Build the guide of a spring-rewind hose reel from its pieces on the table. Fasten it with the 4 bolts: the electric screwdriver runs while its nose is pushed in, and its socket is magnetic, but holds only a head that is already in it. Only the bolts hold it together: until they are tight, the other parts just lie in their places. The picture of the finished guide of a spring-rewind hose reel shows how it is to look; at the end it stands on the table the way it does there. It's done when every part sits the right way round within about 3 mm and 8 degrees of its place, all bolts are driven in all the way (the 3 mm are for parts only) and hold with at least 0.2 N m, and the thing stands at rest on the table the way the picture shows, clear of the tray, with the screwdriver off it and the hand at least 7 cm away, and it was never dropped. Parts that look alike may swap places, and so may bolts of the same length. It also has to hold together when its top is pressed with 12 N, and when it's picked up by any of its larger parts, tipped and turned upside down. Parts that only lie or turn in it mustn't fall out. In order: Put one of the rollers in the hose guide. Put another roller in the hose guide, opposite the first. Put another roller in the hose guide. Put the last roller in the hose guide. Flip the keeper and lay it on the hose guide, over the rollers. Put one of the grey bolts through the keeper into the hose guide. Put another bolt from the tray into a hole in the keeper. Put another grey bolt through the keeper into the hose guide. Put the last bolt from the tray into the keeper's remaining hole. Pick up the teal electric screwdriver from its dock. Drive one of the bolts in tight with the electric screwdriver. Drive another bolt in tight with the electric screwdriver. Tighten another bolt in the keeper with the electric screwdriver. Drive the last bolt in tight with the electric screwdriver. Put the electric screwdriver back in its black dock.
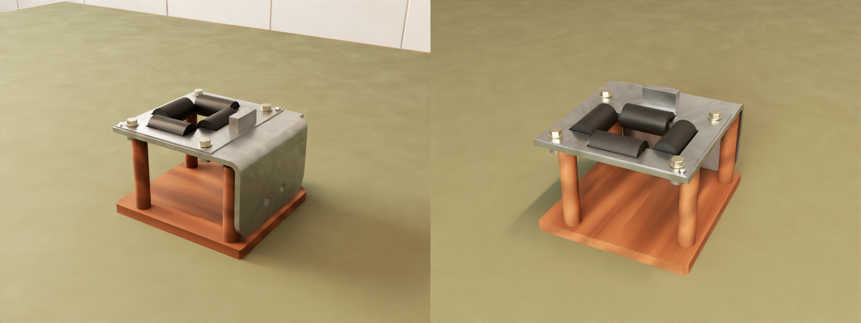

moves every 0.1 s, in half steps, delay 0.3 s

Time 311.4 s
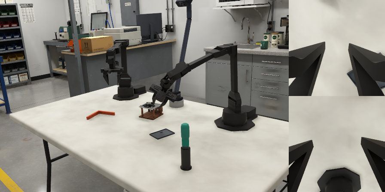C516 R440613717492600497401492509062 L509626626458586529586548485030

L518530437538388486500
L514554442535396489500
L510570452532404492500
L510582460528416494500
L515580467524428495500
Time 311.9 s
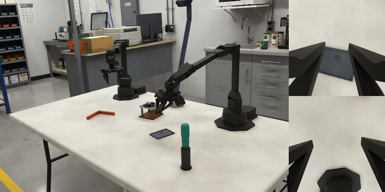C516 R440613717492600497401492509062 L513629615455588516575527561030

L516566474517444497500
L515548481513460498500
L510528487507474501500
L505514491
hold
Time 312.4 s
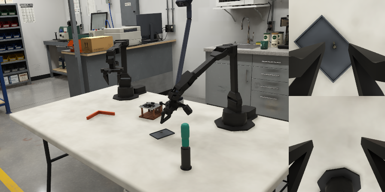C516 R440613717492600497401492509062 L516644606453588506523506597030

hold
hold
hold
hold
hold
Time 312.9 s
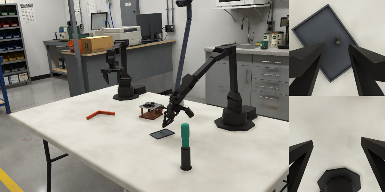C516 R440613717492600497401492509062 L517647605452588503512503599030

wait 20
L499498499500498500484
L493502499
L483506500
L475518503499498499500
L468528505498496496500
L468532505498496496500
L472528503
